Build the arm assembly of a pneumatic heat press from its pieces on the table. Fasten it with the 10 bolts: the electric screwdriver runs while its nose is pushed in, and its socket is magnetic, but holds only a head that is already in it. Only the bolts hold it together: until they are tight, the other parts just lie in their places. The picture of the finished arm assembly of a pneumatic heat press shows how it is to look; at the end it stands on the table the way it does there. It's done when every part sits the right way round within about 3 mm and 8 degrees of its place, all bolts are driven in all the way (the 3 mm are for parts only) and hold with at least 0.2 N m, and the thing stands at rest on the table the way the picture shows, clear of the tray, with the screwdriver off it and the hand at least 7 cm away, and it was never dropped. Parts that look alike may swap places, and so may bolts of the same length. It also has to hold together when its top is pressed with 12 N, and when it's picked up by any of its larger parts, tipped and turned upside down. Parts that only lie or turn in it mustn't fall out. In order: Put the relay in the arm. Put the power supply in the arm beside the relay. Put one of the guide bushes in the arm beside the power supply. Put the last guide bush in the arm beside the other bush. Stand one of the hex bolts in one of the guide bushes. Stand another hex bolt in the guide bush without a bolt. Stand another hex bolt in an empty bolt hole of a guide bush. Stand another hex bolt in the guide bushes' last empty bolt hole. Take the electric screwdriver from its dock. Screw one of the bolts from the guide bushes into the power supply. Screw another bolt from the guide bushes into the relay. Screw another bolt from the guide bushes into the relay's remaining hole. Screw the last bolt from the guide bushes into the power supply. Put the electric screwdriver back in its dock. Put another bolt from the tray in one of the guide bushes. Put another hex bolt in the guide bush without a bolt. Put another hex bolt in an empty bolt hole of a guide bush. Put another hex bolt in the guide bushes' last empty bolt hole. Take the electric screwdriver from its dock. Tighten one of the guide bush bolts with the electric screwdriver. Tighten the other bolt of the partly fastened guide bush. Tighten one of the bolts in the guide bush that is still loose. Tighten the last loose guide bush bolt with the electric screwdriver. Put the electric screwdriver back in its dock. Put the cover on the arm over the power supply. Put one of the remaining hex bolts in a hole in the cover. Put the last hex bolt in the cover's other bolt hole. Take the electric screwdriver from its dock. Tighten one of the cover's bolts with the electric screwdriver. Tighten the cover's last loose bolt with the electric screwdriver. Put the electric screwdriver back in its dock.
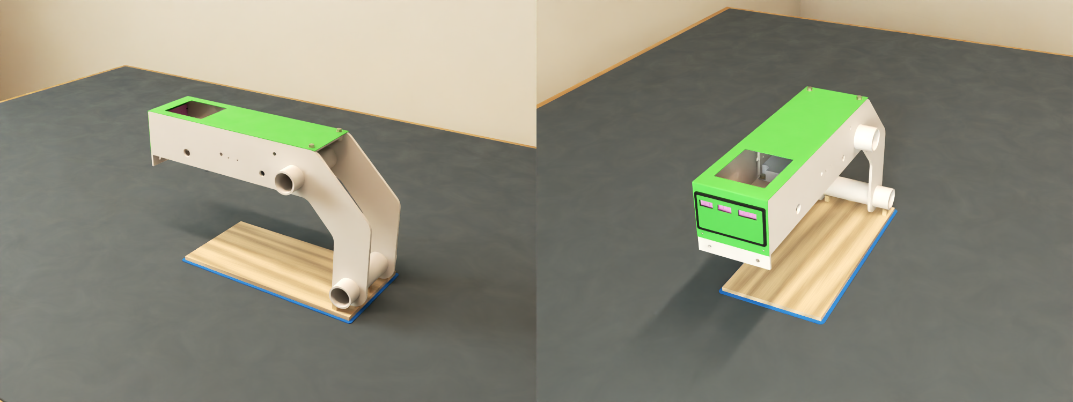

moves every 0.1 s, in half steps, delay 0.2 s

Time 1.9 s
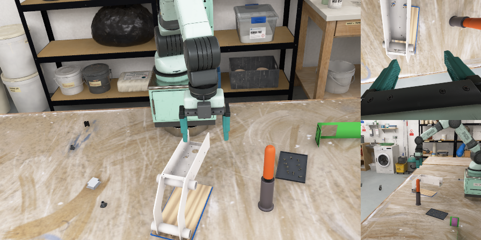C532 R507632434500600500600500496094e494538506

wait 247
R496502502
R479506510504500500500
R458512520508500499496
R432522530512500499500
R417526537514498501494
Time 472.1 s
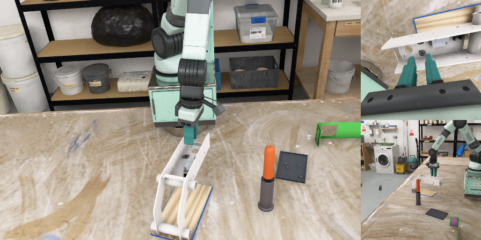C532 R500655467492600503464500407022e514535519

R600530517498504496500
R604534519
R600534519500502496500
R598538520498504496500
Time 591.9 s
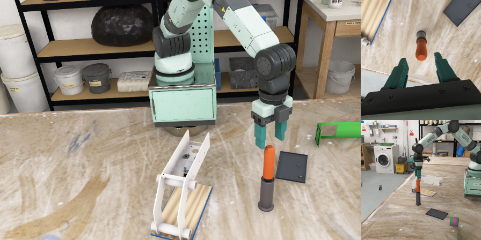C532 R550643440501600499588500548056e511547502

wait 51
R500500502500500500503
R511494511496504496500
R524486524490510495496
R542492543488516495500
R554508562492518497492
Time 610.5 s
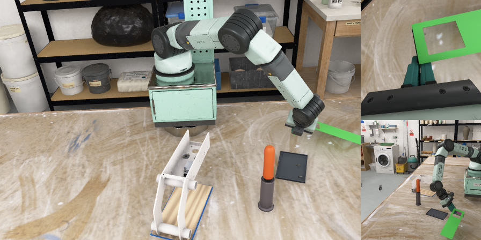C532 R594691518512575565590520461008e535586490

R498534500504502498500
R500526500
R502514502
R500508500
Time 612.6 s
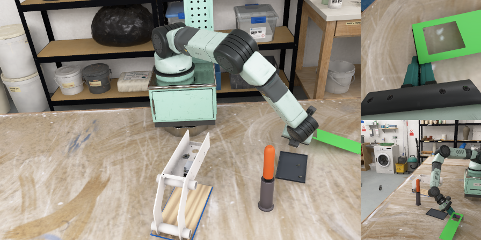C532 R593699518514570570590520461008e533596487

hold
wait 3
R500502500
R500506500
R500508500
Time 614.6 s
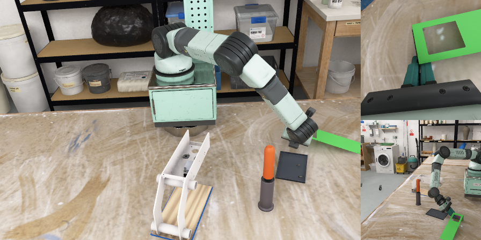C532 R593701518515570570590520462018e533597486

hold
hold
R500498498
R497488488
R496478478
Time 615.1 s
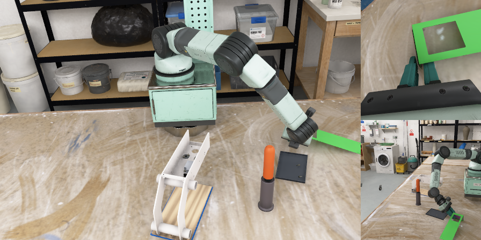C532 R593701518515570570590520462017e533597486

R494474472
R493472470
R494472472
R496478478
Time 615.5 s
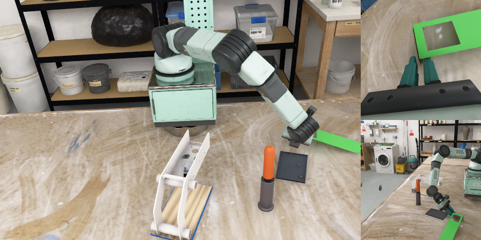C532 R592696513515570570590520462017e531594486

R497488488
hold
hold
hold
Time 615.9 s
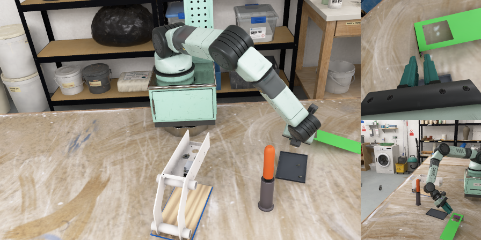C532 R591692509515570570590520462017e530592485

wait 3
R500500500500498500503
R502488500494498503500
R502472504485496507505
R507466511473490512500
R514470523460486520506
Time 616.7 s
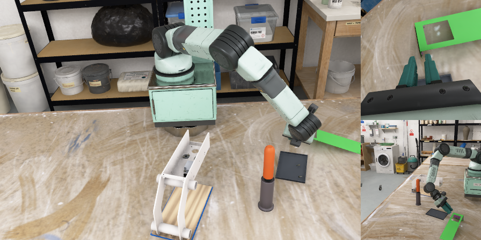C532 R592691509513572568590520462025e531587488

R519480530452486522500
R523490532450484522506
R523496532450484522500
R525496534448484521500
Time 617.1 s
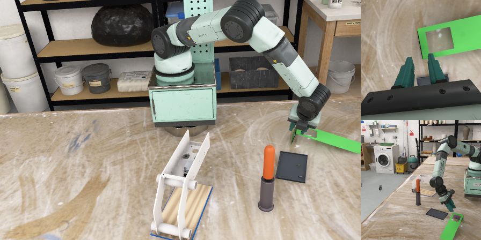C532 R594685514496589545591522465036e546572506

R520500526457486516500
R514508517473492510500
R505514508485496507500
R502514502494498503504
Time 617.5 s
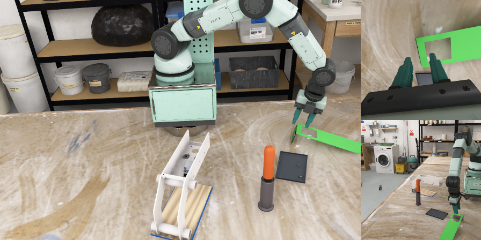C532 R599685520480597512592523467037e558568528

R500510500
R500506500
R500504500500500500497
hold
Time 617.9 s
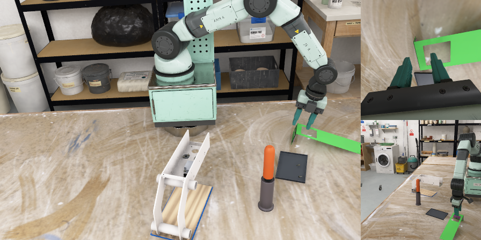C532 R599688521479597508592523467041e559569529

hold
hold
hold
hold
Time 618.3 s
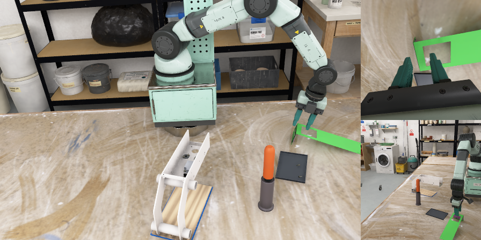C532 R599688521479597508592523467038e560570529

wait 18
R498504500500500500488
R496514502
R494522505500500500486
R496520502
R498512500
R500506500
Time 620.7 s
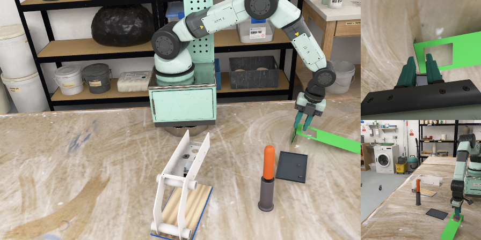C532 R599691522479597508592523467024e561572529

R500504500
hold
hold
hold
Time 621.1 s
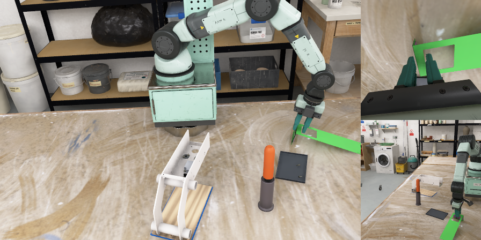C532 R598693522479597508592523467024e561572529

hold
R500500500500500500476
hold
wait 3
R500488500
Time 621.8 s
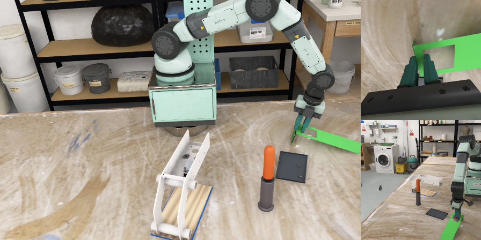C532 R598693522479597508592523467016e561572529

R500474500
R500466500
R500468500
R500480500
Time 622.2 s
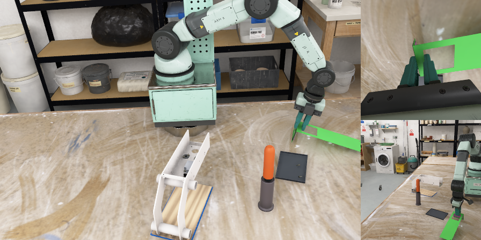C532 R598688522479597508592523467016e559569530

hold
hold
hold
hold
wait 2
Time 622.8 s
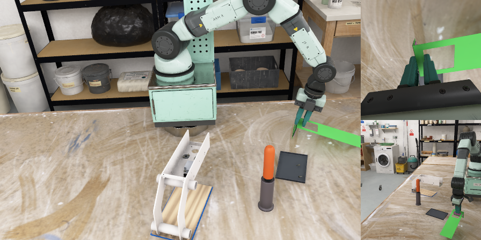C532 R598686522478597508592523467016e559567530

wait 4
R496498500
R476492500500506498500
R452486498498514498500
R427480494498522498500
R411476492500526496500e448440484
R401470493500530496500
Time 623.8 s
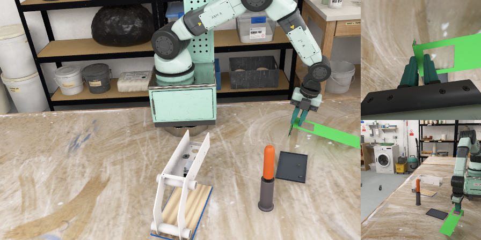C532 R591684522480598508589522461016e554560530

R403470494498530496500
R403468494496530498500
R405468492498530498500
R405466490498532496500
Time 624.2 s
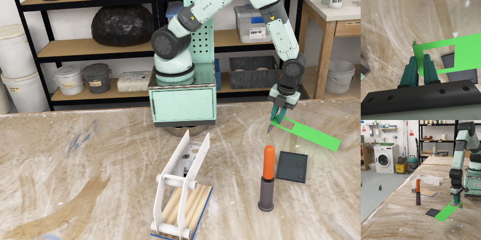C532 R571678520485598511579518442016e541547528

R407464488498534496500
R410460486496536498500
R416460483496536498500
R418460481496536498500
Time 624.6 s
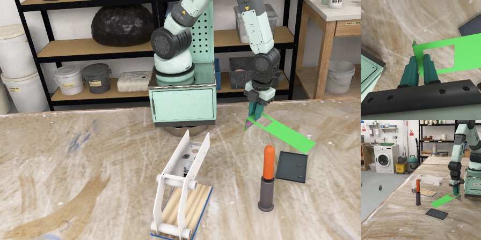C532 R550670518491599512563515424016e527536528

R426462478496536498500
R432462476496536498500
R433462470494536499500
R439464465494534501500
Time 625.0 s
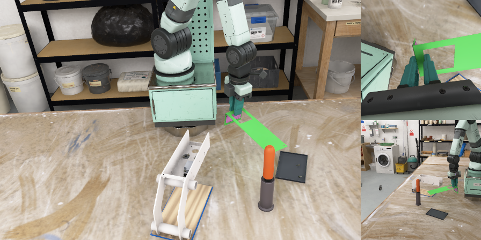C532 R534662514496599511540512409016e512528532

R442466459494536501500
R446470455494536501500
R447474450494534501500
R449476444494536501500
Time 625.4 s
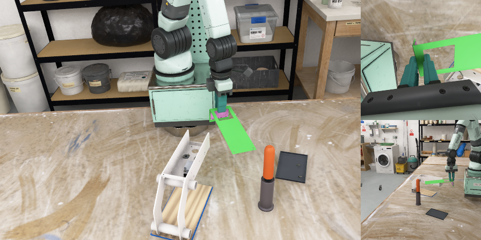C532 R520654506499600507514507401016e502524536

R453480442494536501500
R457486444494534501500
R459496447494534501500
R470514458494532503500
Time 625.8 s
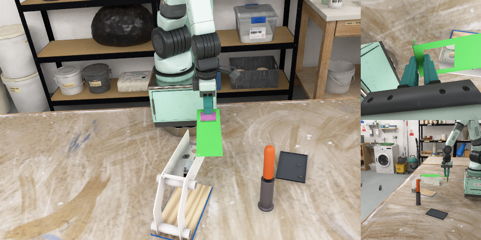C532 R510650494500600504488504401016e498523535

R479530468494530503500
R489540485
R496538496498506500500
R500528500
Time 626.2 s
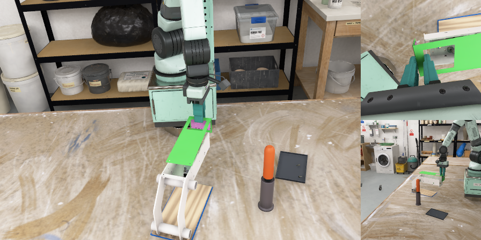C532 R504654486500600500466500406016e501526528

R500518500500500500500
R500508500
R500504500
hold
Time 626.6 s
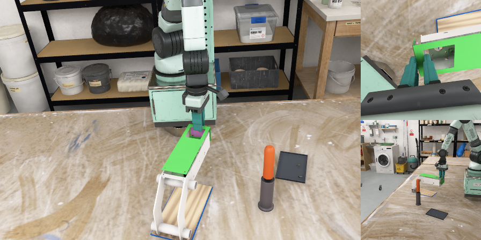C532 R504659486500600500465500406016e502529524

hold
hold
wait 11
R500504498
R498508498
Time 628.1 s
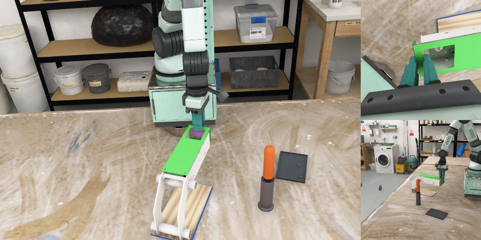C532 R504660486500600500465500406016e502529524

R498508500
R500506500
R500504500
R500504500
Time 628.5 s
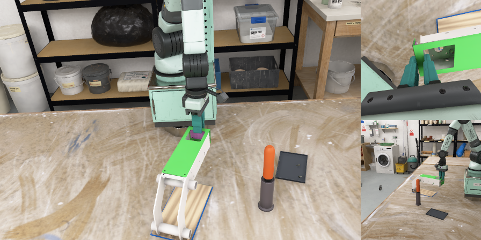C532 R504661485500600500465500406016e502529522

R500500500500500500500
hold
hold
hold
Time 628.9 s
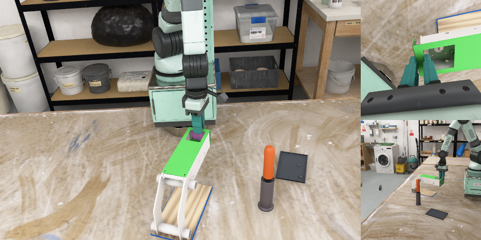C532 R504661485500600500465500406016e502530522

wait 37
R500500496500498500500
R499500494
R497500492
R497500492
R497498492
